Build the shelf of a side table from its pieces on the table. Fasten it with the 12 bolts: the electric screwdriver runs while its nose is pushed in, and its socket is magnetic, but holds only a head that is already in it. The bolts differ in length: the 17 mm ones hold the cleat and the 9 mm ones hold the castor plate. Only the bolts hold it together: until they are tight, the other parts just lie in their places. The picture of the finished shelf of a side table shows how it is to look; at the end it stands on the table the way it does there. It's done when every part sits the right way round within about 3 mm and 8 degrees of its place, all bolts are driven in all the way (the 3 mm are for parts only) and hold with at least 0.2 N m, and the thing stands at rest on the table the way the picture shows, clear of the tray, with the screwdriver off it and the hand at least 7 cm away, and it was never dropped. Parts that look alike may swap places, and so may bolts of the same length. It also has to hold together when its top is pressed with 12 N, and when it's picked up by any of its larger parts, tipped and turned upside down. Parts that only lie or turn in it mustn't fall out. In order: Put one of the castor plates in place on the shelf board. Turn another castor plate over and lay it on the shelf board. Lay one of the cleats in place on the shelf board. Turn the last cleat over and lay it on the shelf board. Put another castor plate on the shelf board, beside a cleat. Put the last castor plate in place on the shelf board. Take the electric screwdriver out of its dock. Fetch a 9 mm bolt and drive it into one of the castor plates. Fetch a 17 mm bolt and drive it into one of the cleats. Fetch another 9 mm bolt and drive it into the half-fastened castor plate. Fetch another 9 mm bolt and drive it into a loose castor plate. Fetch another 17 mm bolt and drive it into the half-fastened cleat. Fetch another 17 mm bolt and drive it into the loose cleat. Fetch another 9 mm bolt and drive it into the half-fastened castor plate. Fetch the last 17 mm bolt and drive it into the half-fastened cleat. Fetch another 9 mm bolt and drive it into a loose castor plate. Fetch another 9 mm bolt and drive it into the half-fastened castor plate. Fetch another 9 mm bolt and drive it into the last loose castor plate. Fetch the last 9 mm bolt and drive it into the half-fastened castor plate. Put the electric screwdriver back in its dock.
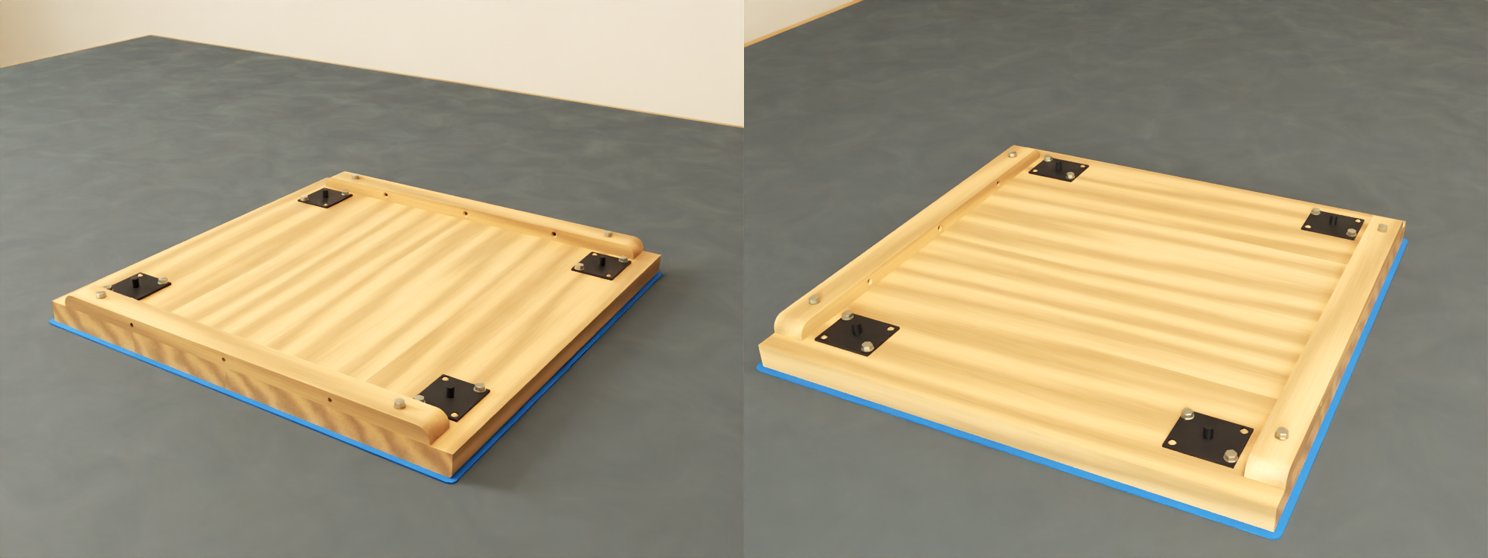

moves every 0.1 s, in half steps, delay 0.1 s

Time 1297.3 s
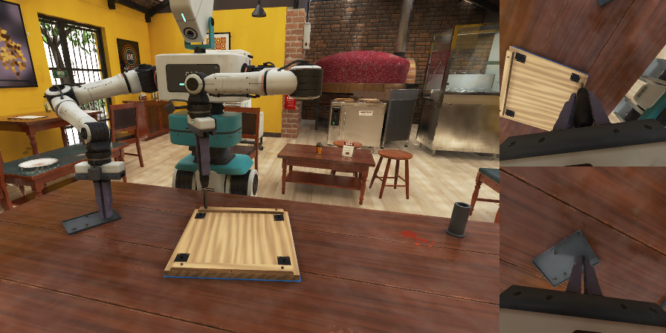C518 R381607453500600493600500505006e329518504 L459572459498600503456496590030e533502440

R500508500 L500508498
R500506500
R500504500500500500494
hold
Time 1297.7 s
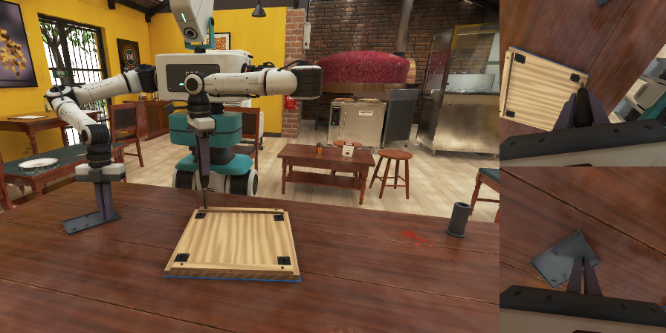C518 R381608453500600492600500505006e330519504 L459572459499600504457496590030e533502440

hold
R498504500 L500508500
hold
hold
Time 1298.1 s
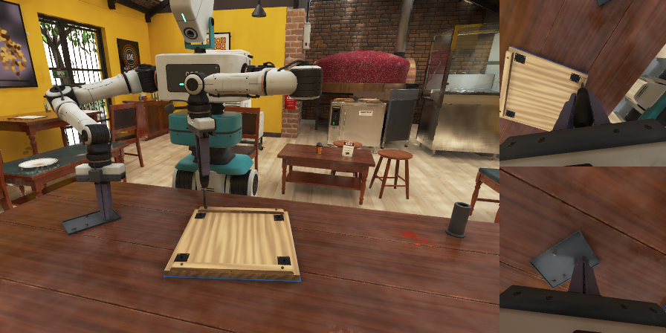C518 R381608453500600492600500505001e330519504 L459572459499600503457496590030e533502440

hold
hold
hold
L500510500
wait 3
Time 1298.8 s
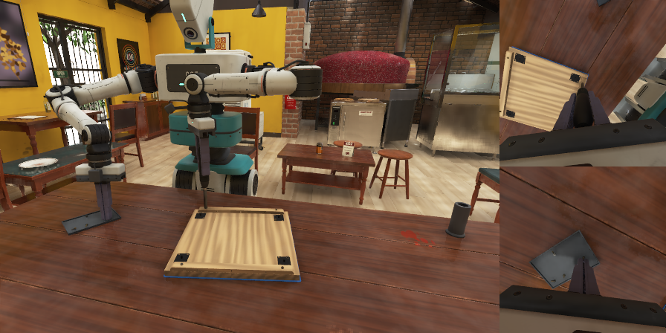C518 R381608453500600492600500505001e330519504 L459572459499600503457497590030e533502440

L500510498
hold
hold
hold
L500510500
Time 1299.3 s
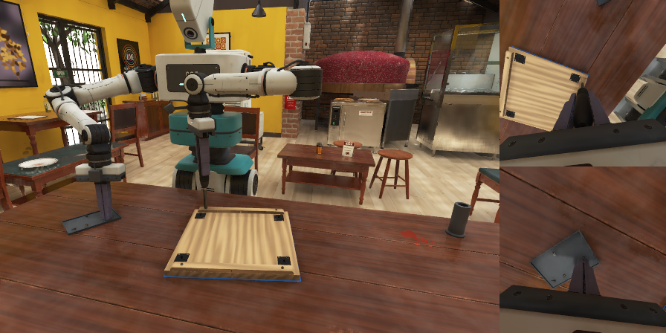C518 R381608453500600492600500505001e330519504 L459572459499600504457496590030e533502440

hold
hold
L500512500
hold
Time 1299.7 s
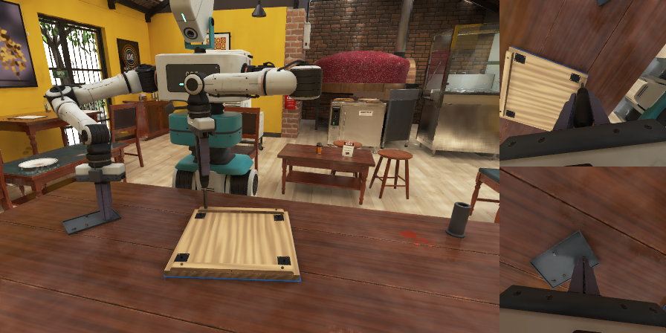C518 R381608453500600492600500505001e330519504 L459572459499600503457496590030e532502440

hold
hold
hold
hold
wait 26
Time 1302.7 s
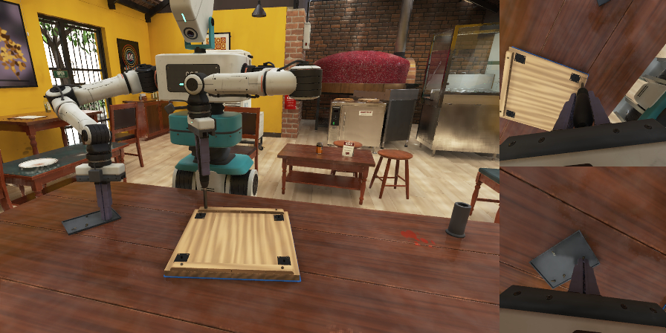C518 R381608453500600492600500505001e330519504 L459572459499600503457497590030e532502440

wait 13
R498502500 L500510500
R498496500 L502504500
R502488500 L502494498
R510474498501504496500 L503480493
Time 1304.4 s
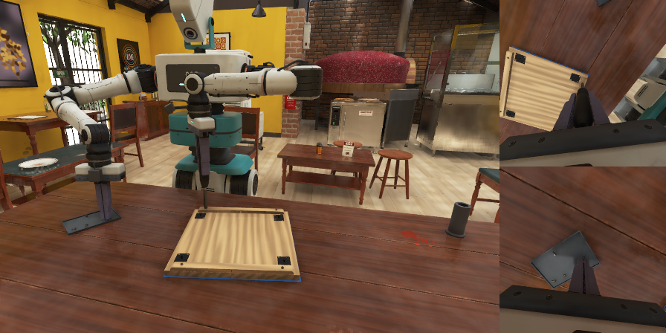C518 R381607453500600492600500505001e329519504 L459571459498600503457496590030e533502440

R520464496502510489500 L505466485
R535458492505520481500 L506448468
R553458490510530474500 L508440456
R571458487514538465500 L512438441
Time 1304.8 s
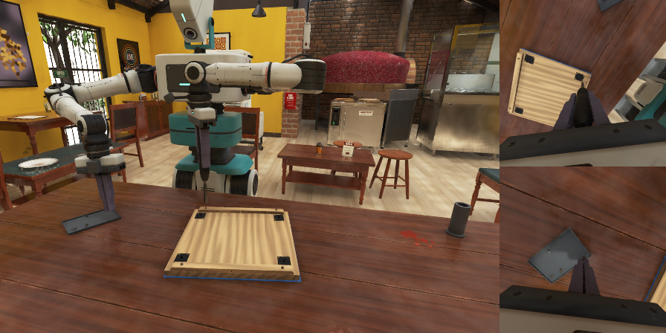C518 R388599452510599495599490493001e329517504 L461563454498600503457496590030e535498441

R583458485517542460500e510502488 L514440432
R587456484521544458500 L513450437
R588454482525544457500 L509464446
R588462480529542458500 L505484462
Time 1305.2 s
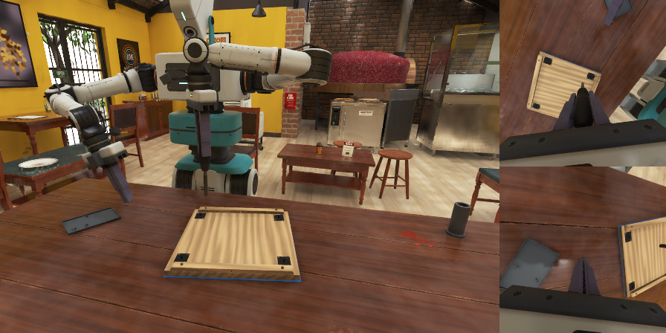C518 R407588448539592501584465459001e331518501 L464551440498600504457496590030e538492442

R589470478533540459500 L502496477
R589484478536540461500 L502506489
R588496478538538463500 L502508498
R592512479542534462500 L502506502
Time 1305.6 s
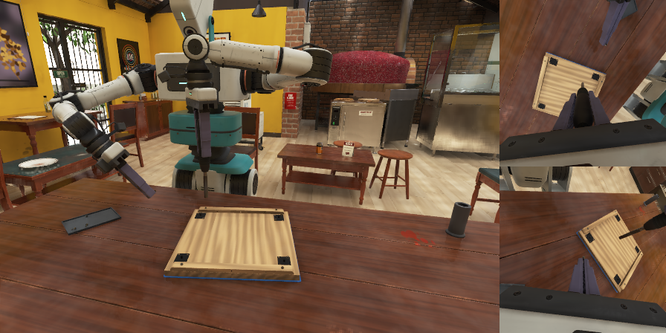C518 R428581443566575508554460426001e337524496 L464551436498600503457497590030e538492442

R596522479544530464500
R594522479545528466500
R590520482545524468500
R580518484541520470500 L498498500
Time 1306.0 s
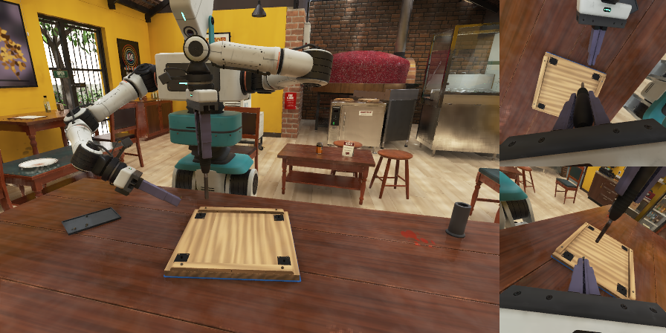C518 R449584437586550513526479406001e351537491 L465551436498600503457497590030e539493442

R569516490534516476500
R554512496522510486500
R541508501513506492500 L500498500
R527502501
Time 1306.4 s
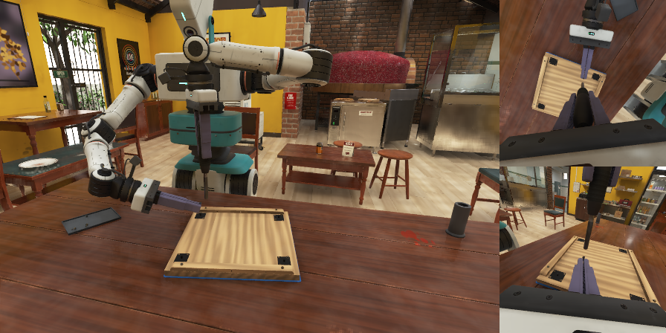C518 R463586434594533514515499401001e365546488 L464551436498600503457497590030e538493442

R516500501
hold
hold
hold
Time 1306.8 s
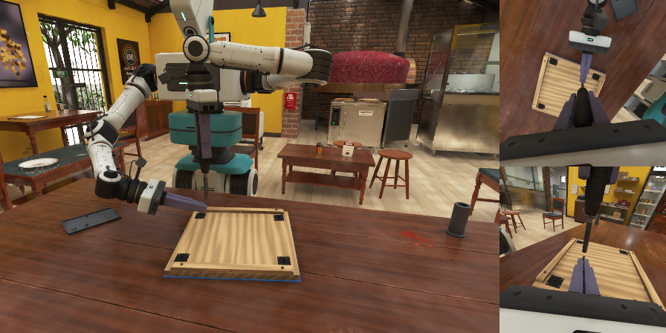C518 R466586434594531513514500401001e368547488 L464551436498600503457497590030e538493442

hold
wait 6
L498510500
L498524498
L498522498
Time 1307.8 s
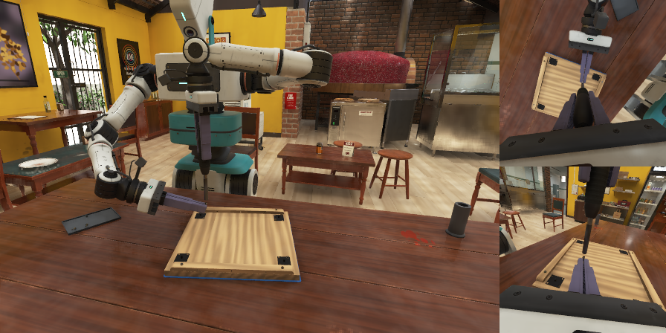C518 R466586434594532514514500401001e368547488 L464553436498600503457497590030e538493442

R500498500 L500510500
hold
L502502500
hold
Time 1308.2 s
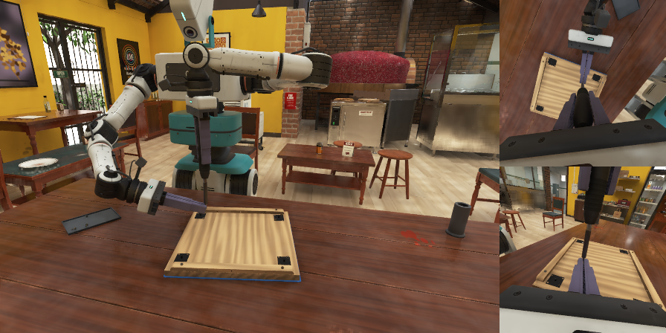C518 R466587434594532513514500401001e368547488 L464555436498600503457496590030e538495442

hold
L500502500
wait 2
L498500498
L497500496
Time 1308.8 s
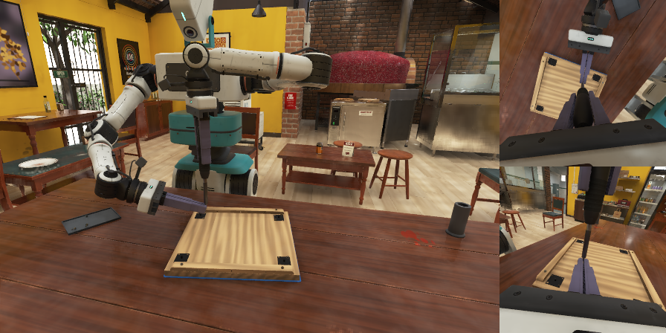C518 R466587434594532513514500401001e368547488 L464555436498600503457496590030e538495442

L501500496
R500498502 L504502499
L505502503
L503502506
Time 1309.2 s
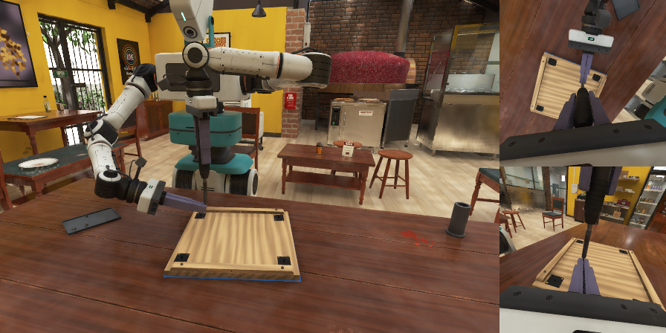C518 R466586434594532513514500401001e368547488 L464555435498600504457496590030e538495442

L499500504
L494500503
L492502501
L493502497
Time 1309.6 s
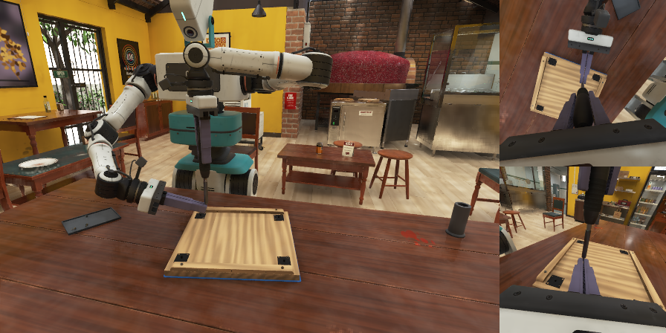C518 R466586435594532514515500401001e368547488 L464555436499600503457497590030e538494442

L499500494
L501500496
L504500497
L504500499
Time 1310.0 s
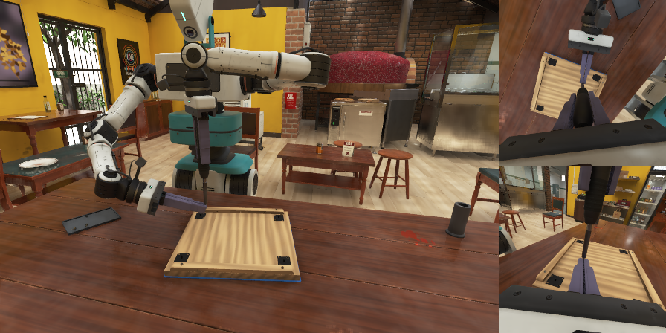C518 R466586434594532513514500401001e368547488 L464555436499600504457496590030e537494442

L504502501
L502502502
hold
hold
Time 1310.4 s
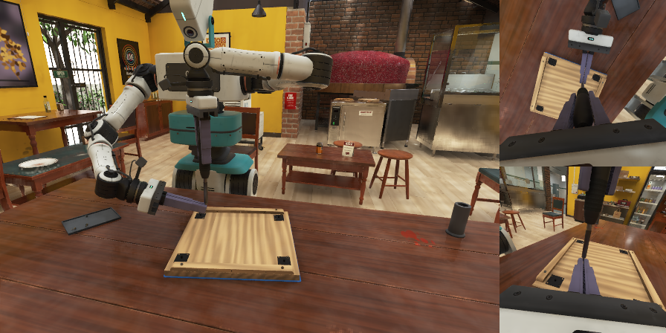C518 R466586434594532513514500401001e368547488 L464555436498600503457496590030e539495442

L498502498
hold
L500500500
hold
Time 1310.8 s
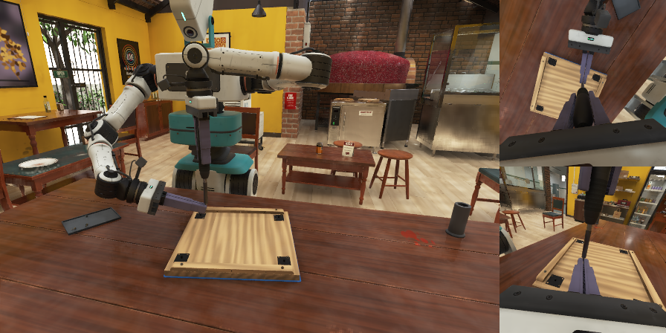C518 R466587434594532513514500401001e368547488 L464555436499600504457496590030e538495442

hold
L500502498498494500500
L500502500498464500500
L500500500500436500500
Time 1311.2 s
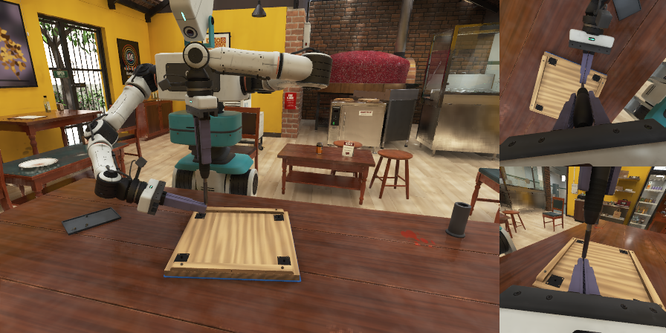C518 R466586434594532513514500401001e368547488 L464555436498600503452496587030e538495442

L500500500500426500500
L500500500498424500500
L500500500498422500500
L498498500500422500500
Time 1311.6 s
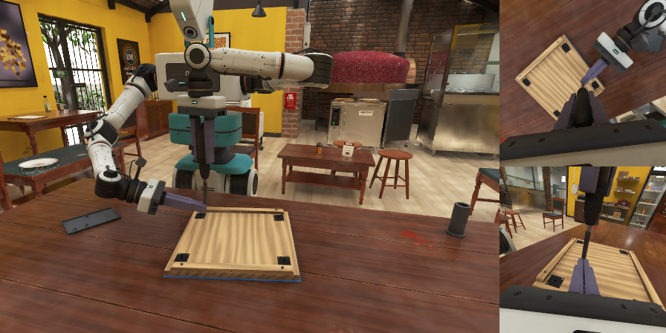C518 R466586434594532513514500401001e368547488 L463555435496600502412496547030e539495442

L498498498500424498500
L498498500498436498500e500490502
Re497496496 L500498500498476500500
L500498500500518500500
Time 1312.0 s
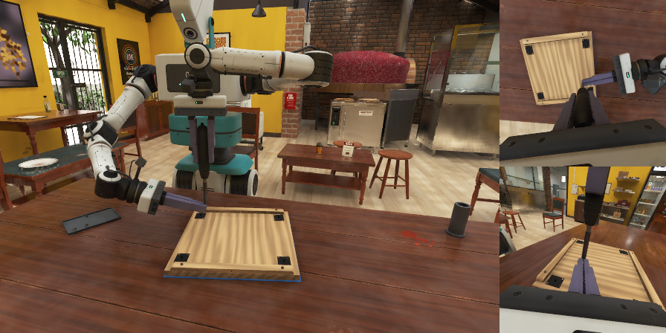C518 R466586434594532513514500401001e367548488 L462555433496600500400496499030e539494443

L500498500500534500500
L498500500498536500500
L500498500498536500500
L500498498500536500500
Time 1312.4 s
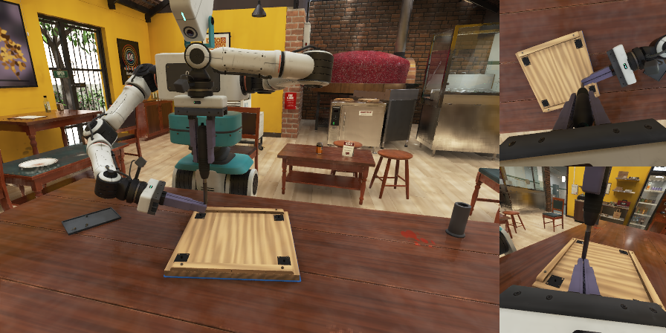C518 R466586434594532513514500401001e367547488 L462555434496600500403496523030e539493442

L500498498500536500500
L500500500498532500500
L500500500498514500500
L502500500498496500500
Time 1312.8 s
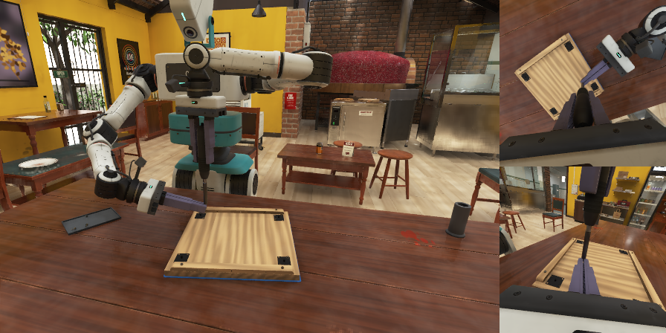C518 R466586434594532513514500401001e367547488 L463555435497600501412496546030e539494442

L502500500498488500500
L502498500500490500500
L500498498500494500500
hold
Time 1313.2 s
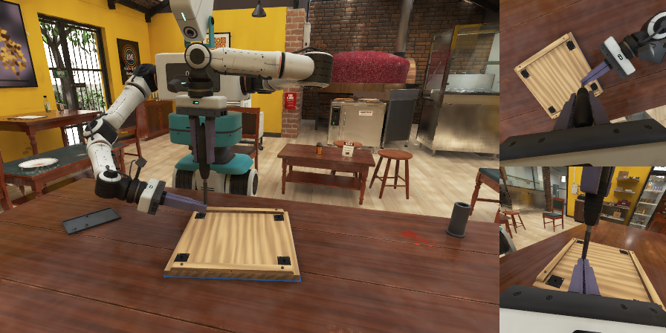C518 R466586434594532514514500401001e367547488 L463555434496600502409496540030e539494442

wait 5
R500500502500500500515
R500500502500500500507
hold
hold
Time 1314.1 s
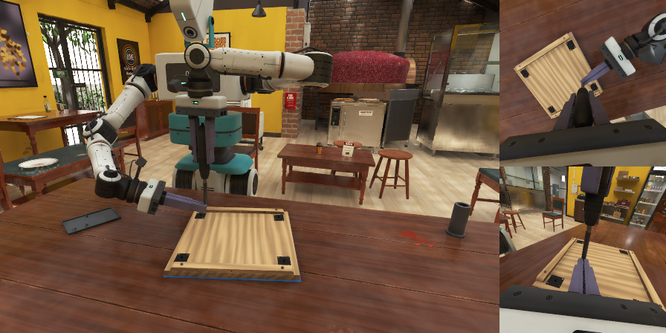C518 R466586434594532513514500401001e367547488 L463555434496600502408496540030e539494442

hold
L500498502
hold
R494500499 L502494500
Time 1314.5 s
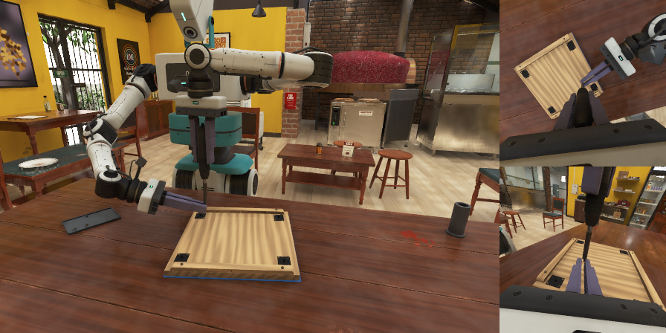C518 R466586435594532513514500401007e367547488 L463555434496600501408496540030e539494442

R486500499 L503490493500504500500
R467500498499500504500 L500490480500510500500
R449500497496498513503 L496494464500518498500
R428504497492498522500 L488502447500526500500
